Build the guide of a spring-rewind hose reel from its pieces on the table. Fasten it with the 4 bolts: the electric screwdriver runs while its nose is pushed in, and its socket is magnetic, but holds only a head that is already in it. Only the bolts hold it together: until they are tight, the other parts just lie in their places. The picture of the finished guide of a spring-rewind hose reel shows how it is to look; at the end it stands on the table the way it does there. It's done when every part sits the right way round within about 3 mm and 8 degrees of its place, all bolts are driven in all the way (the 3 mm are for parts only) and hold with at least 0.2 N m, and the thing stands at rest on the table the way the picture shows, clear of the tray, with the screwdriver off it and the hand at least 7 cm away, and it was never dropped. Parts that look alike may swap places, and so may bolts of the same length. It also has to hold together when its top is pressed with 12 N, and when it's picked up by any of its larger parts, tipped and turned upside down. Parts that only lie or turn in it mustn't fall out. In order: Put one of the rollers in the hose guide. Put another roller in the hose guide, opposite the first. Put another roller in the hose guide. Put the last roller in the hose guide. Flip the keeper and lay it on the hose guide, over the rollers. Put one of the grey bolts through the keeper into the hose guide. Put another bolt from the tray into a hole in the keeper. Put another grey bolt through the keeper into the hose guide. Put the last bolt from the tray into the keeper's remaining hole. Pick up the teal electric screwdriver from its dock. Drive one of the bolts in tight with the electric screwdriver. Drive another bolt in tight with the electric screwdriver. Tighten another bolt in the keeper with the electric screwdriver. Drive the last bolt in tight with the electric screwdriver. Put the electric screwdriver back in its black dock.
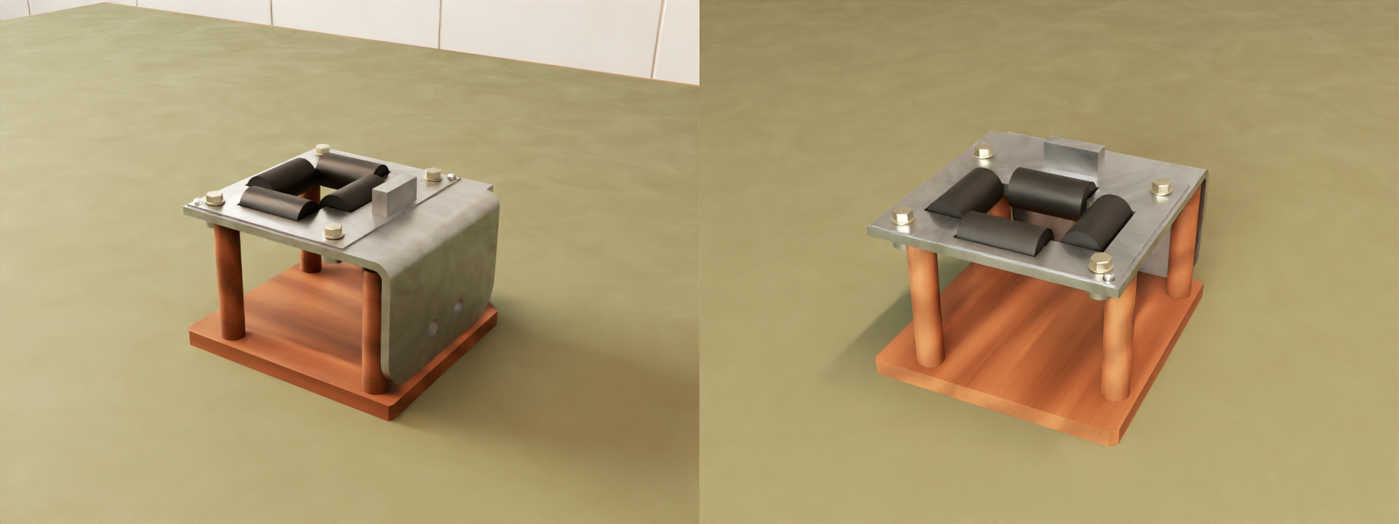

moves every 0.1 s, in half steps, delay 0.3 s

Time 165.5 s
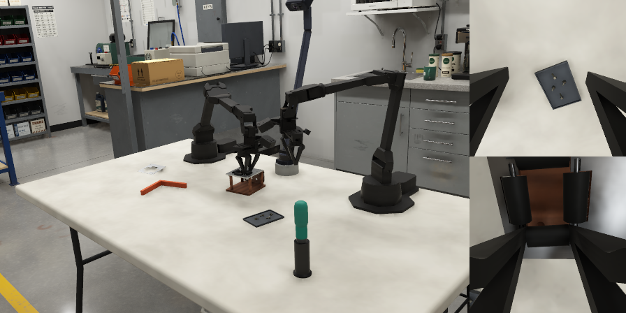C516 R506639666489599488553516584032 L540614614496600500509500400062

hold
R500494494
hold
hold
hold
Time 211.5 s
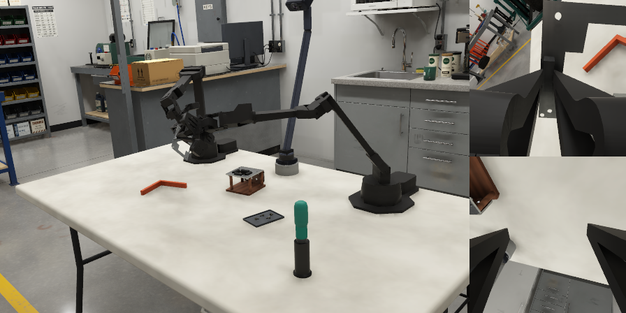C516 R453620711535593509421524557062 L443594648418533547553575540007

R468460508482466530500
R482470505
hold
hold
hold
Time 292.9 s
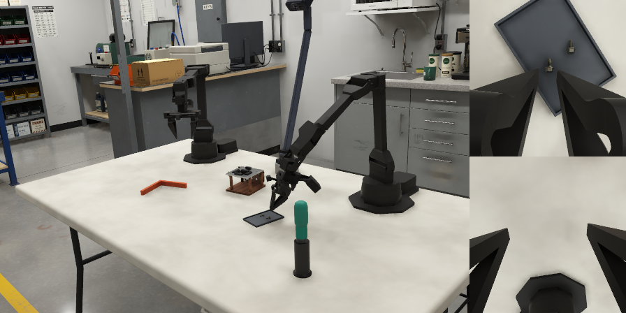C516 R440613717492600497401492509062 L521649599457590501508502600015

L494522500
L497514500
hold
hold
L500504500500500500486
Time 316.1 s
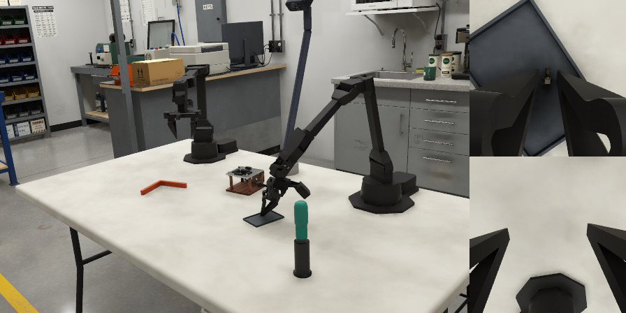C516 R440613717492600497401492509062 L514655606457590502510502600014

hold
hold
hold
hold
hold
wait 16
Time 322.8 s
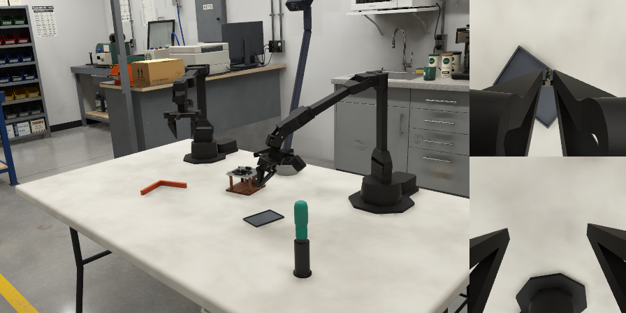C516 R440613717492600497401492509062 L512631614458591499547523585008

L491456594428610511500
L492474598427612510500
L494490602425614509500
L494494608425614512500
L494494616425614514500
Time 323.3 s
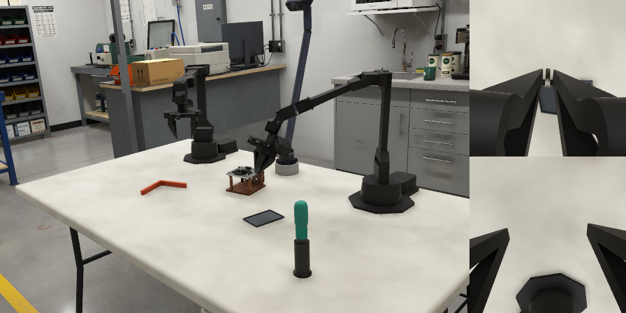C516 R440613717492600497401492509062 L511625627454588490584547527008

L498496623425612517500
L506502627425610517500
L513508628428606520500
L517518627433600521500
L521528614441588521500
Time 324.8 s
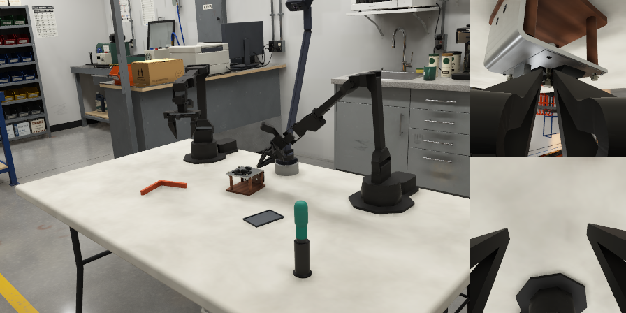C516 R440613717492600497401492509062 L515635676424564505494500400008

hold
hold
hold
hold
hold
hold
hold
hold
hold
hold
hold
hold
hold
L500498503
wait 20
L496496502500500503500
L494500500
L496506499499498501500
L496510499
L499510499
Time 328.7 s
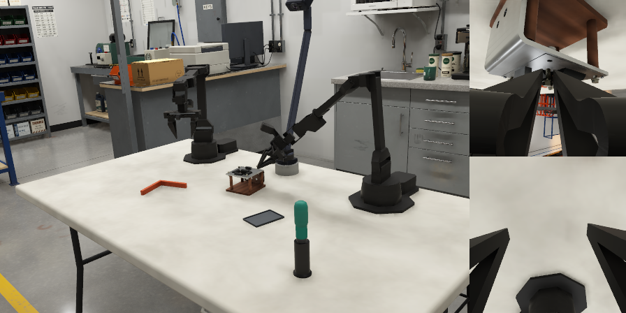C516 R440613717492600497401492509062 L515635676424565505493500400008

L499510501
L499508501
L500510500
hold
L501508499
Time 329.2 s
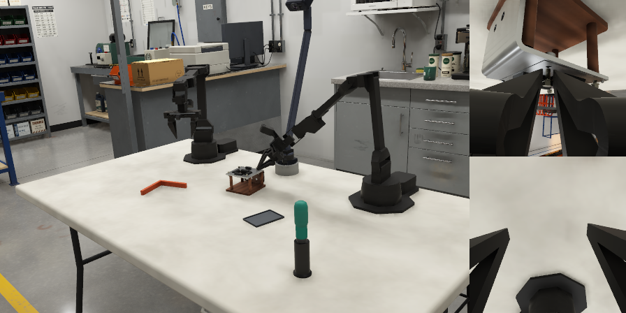C516 R440613717492600497401492509062 L514637676424565505494500400008

hold
hold
hold
hold
hold
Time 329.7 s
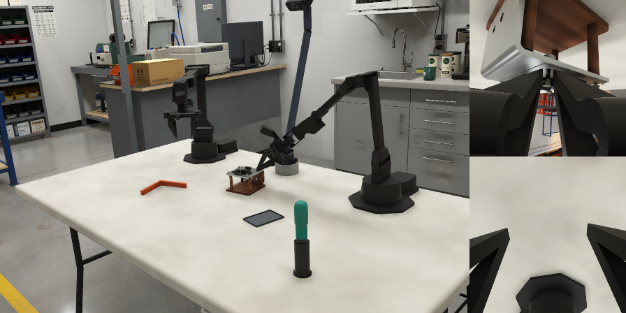C516 R440613717492600497401492509062 L514638676423564505494500400008

hold
hold
L501500501
L499478501503500503500
L497454503506500508500
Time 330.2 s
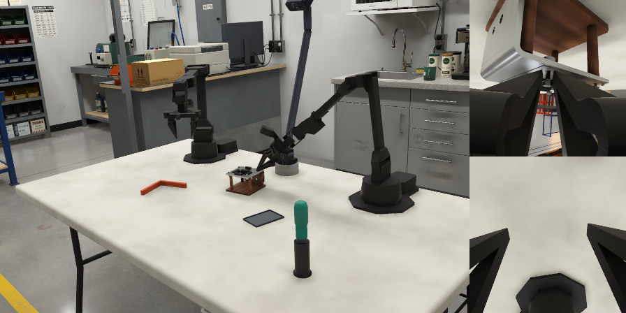C516 R440613717492600497401492509062 L514638676423564504494500400008

L497446503
hold
L499468501503500506500
L501494499501500501500
L501502499500500500500
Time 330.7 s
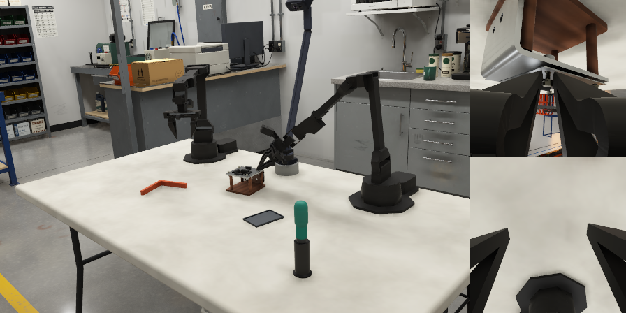C516 R440613717492600497401492509062 L515637676423564505494500400008

L501504499
L501506499
L501510499
L500510500
L499508501
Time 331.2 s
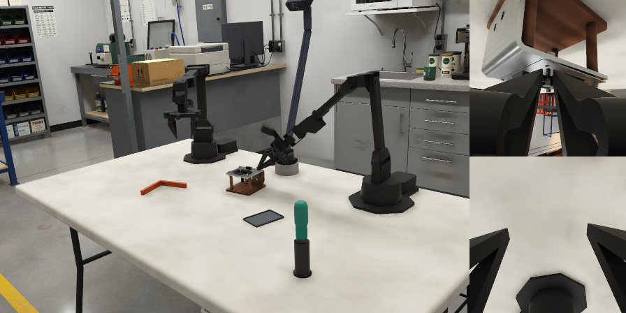C516 R440613717492600497401492509062 L515637676423564505494500400008

hold
hold
hold
hold
hold
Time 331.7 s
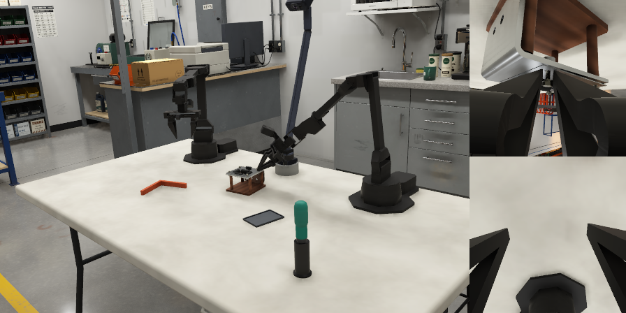C516 R440613717492600497401492509062 L515638676423564505494500400008

hold
hold
hold
hold
hold
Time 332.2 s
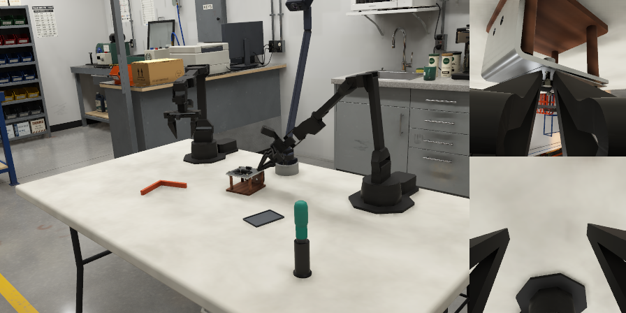C516 R440613717492600497401492509062 L515638676423564505494500400008

hold
hold
hold
hold
hold
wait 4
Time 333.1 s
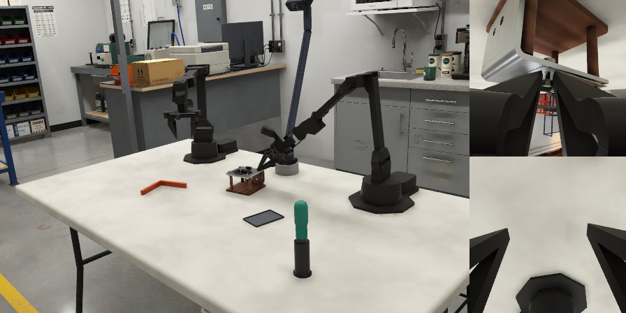C516 R440613717492600497401492509062 L515638676423564505494500400008

hold
hold
hold
hold
hold
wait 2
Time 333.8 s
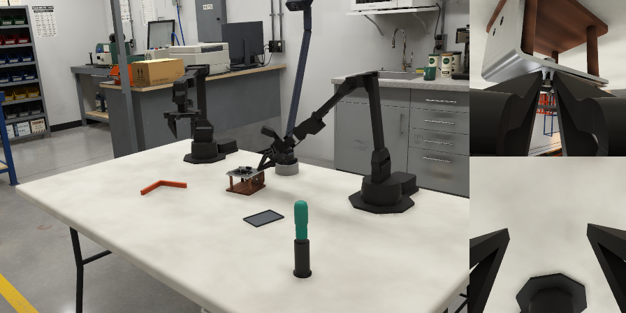C516 R440613717492600497401492508062 L515638676423564505493500400008

hold
hold
hold
hold
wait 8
L500500500501500499514
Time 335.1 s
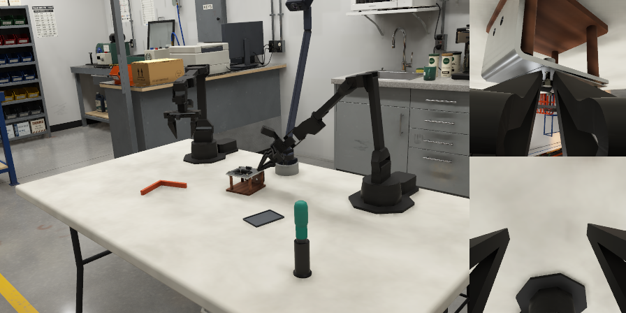C516 R440613717492600497401492508062 L515638676423564505493500400008

R500488497 L499490501501500501500
L499480501503500503500
L499478501504498504491
hold
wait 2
L497478503504502504504
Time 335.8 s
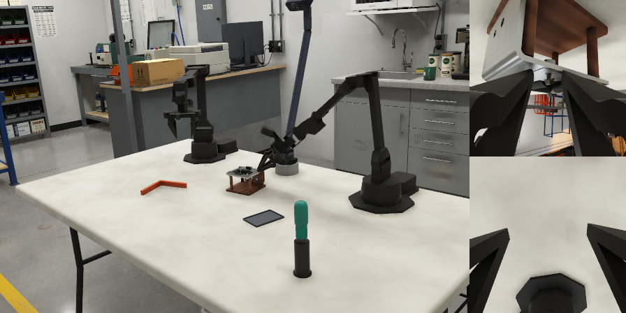C516 R440613717492600497401492508062 L515638676424564505493499400020

L499476504
L497464506504500507500
R500490494494500500478 L496452504506500508500
R505492489494494500500 L496440504
R514498477494488497500 L494428503507500510500
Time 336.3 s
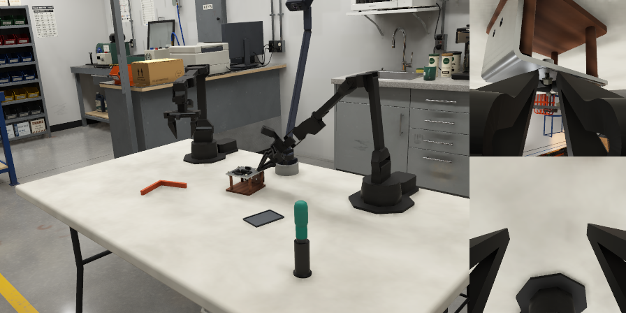C516 R440613717492600497401492508062 L515638676423564505493500400014

R530504460491476495500 L490414496509494511500
R548510441489466492500 L481402485510488513540
R568514426484454490500 L470388465513480512540
R584516418483446489500 L459378447516470512540
R596516412480440489500 L453366430520462511540
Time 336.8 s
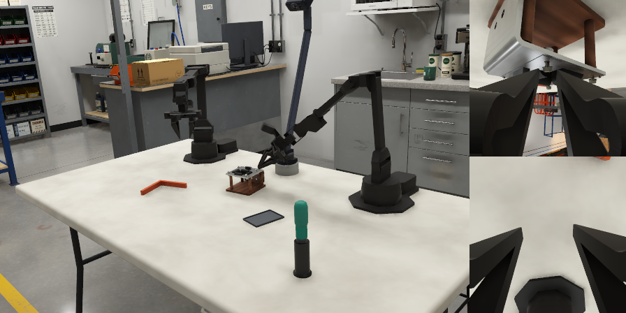C516 R442613715493600495400493504040 L515635676423564505494500400014

R603516410480438489500 L454358418524454509533
R608516413479438488500 L464352410528452505500
R613518417477440489500 L474350406533452501500
R617516421477442489500 L482356400537452499500
R620514424476442491500 L488368394542450499500
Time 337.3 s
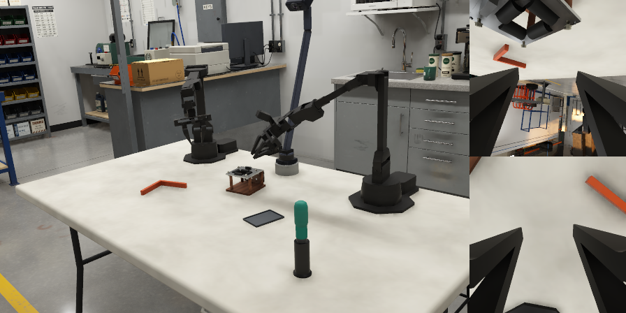C516 R457618701503599486405499469040 L509619666422562494512506401051

R622514431476444491500 L492390387550446500500
R620516438476446491500 L492412379551440502500
R613514448476452491500 L490442369554432502500
R599512457480460492500 L487468360552426500500
R578504467481470493500 L490478355552422503500
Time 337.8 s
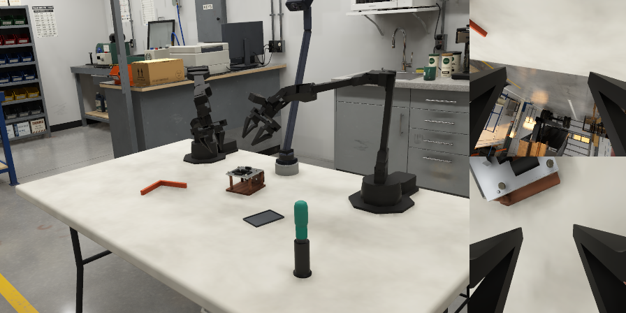C516 R478623687517596477425498434040 L505600647429569483544524414066

R556498476486480495500 L491486353552420503500
R536492482490488496500 L498490352552420506500
L505490350553418509500
R513488490 L514488350554418513500
L518488351554418516500
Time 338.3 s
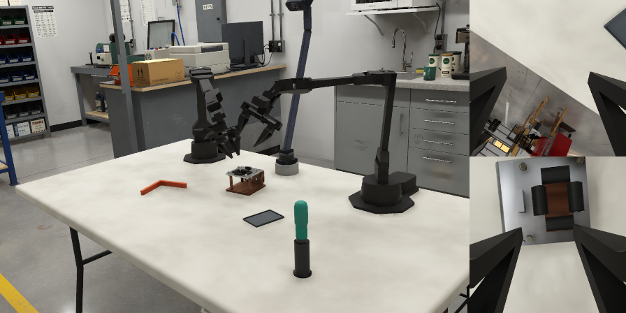C516 R494627680527592473444492417040 L503596624440576477575545451066

L521490351553420520500
L522496352551422524500
L528502355552422527500
L534504358552424530500
L539502358549424533500
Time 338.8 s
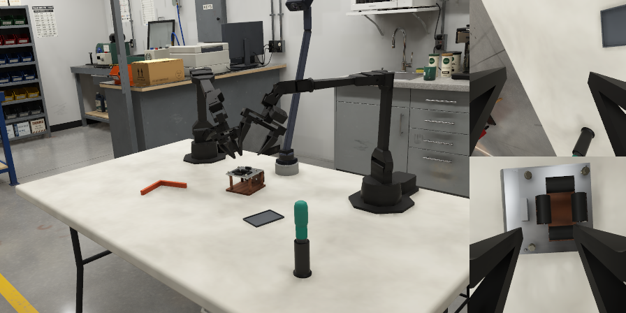C516 R497627679529592473447491416040 L506596593449583476580556522066

L544500359547424534500
L551498360545426537500
L559494363542428537500
L566494367540430539500
L569496373538432539500
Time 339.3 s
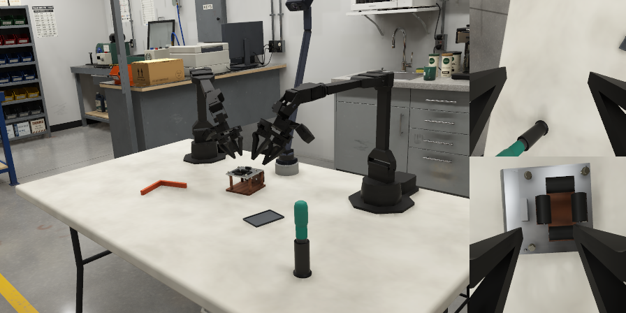C516 R497627679529592472447491416040 L512597566446581477544550575066

L571502380535436539500
L571508382531440540500
L572512387528444540500
L573514392523448539500
L570514407518454534500
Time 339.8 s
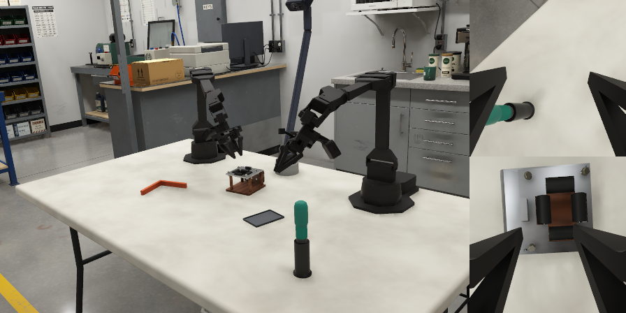C516 R497627679529592472447491416040 L523597544439575473498533594066

L565510424513460529500
L553506445509470522500
L539504462507478515500
L525502477503486508500
hold
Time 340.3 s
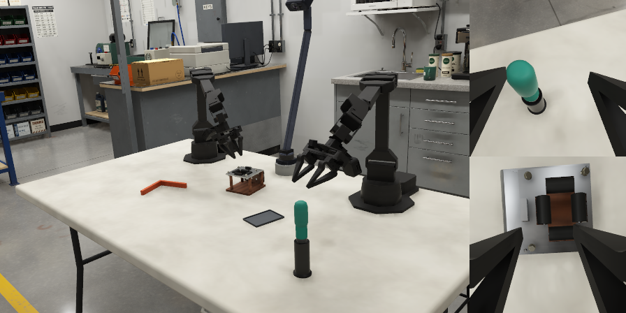C516 R497627679529592472447491416040 L538601522433563461457510590066

hold
hold
hold
hold
hold
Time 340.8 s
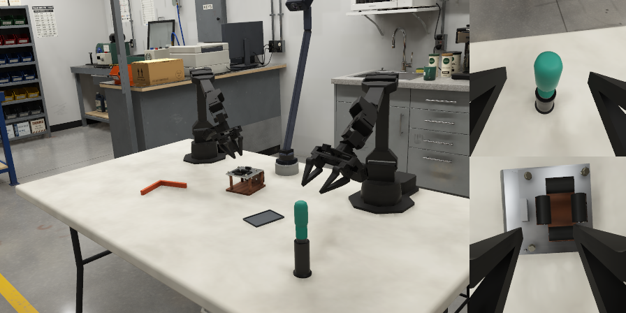C516 R497627679529592472447491416040 L543602518433561457449504586066

hold
hold
hold
hold
hold
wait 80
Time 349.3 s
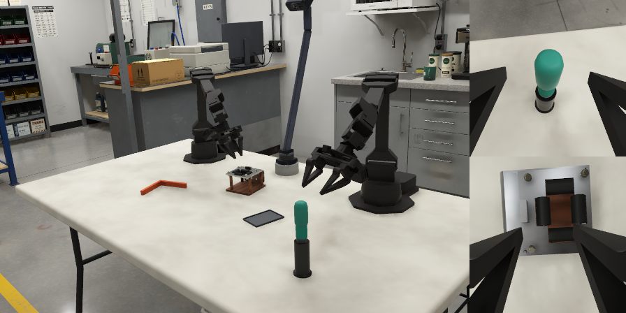C516 R497627679529592472447491416040 L543602518433561457448504586066

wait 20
R503474494494500497460 L497496497497500503488
R503446494491500495500 L493506496499500501500
R503416494490498493500 L487522493
R501390499490498490500 L481542491
R502364504490496485500 L473550488
R503344514490492476500 L467552482
R506346522488488469500 L466544481497500500500
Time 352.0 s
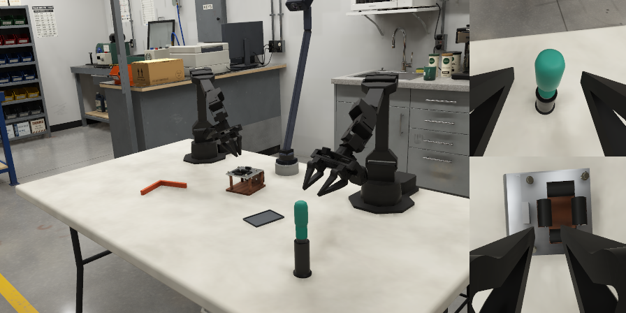C516 R497625679530592473447492415016 L542604517433561457449504586054

R509358528484484459500 L466534481
R509384528478484451500 L468520481
R503412523469488443500 L471510481
R495452514465494444500 L476504482
R483486503462504450500 L480498486
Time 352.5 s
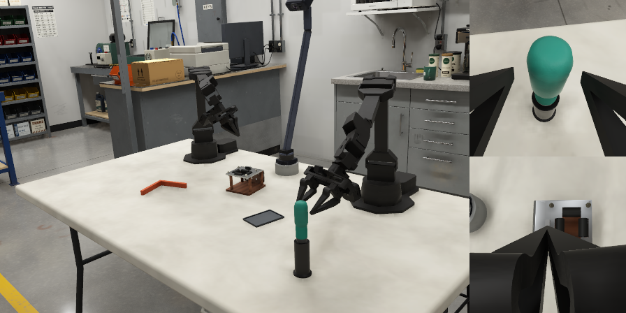C516 R499606682547585474453499412000 L537615515434562457449504586054

R476528493467512460500 L486494489497498503470
R470572488477514469500
R470600488484514479500
R473620488491514486500
R476626493494514492500
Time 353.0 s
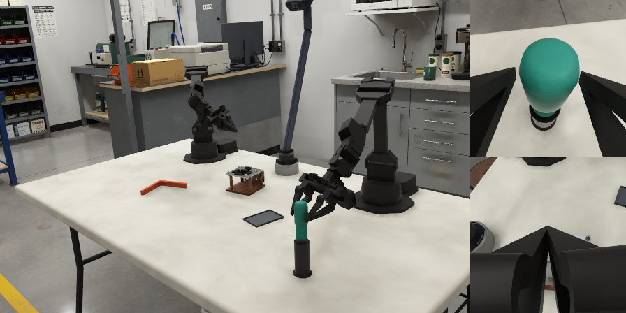C516 R498606683571560463457496410000 L533618513434562457449504586047

R479616499496514496500
R484598502499512499500
R492582503500510500500
R499560499
R504538493499504499500
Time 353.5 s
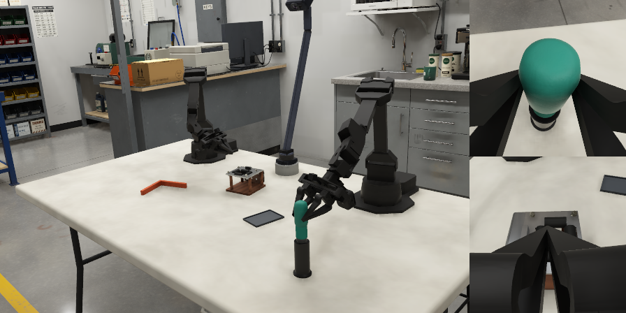C516 R494628682572551454451492413000 L533619513434562457448504586034

R510522490
R511516488
R513510490
R510506490
R507502493
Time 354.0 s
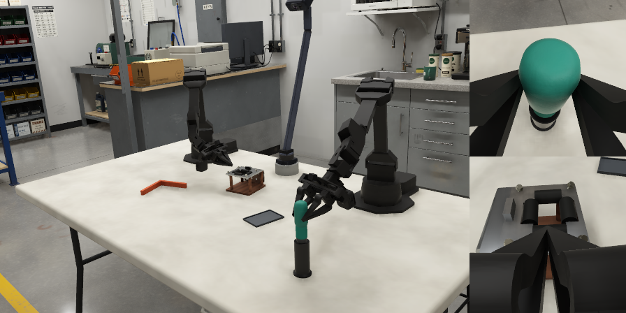C516 R493638682571551451448492415000 L533619513434562457448504586034

R504504496499500501500
R501508499500500503500
R500512503503500503500
R499514504
hold
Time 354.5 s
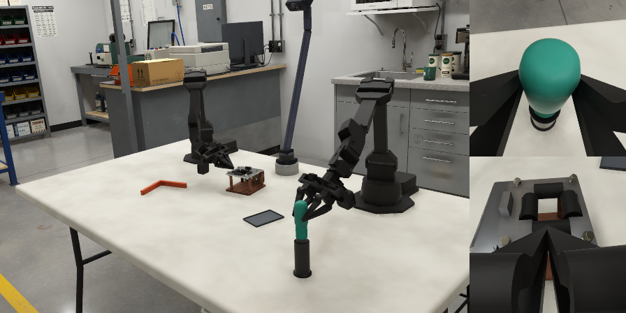C516 R494641681571552452448492415000 L533619513434562457448504586034

hold
hold
hold
hold
hold
